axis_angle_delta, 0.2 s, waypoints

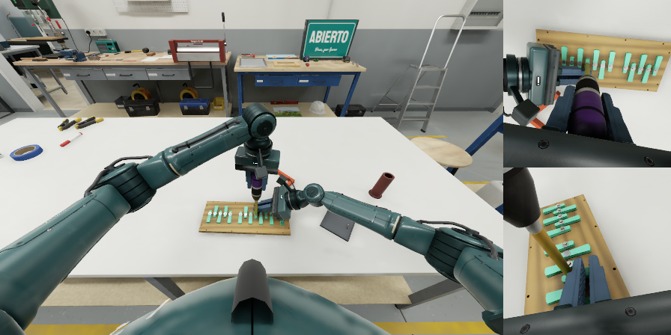R 486 -20 33, 14 85 -51, 99 -16 0, 7. L 463 -14 179, 2 0 -100, 17 99 0, 32. Base. Head 0 42. Camera 112 0 563, 74 0 -67, 0 -100 0

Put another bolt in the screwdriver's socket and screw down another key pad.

right position: 0.0 0.0 -0.1; rotation: -0.84 0.54 0.04 0.1; gripper: 0.9
left position: 0.0 0.1 -0.4; rotation: 0.62 -0.42 -0.67 0.2; gripper: 0.0
base: 0.0 -0.1 0.0
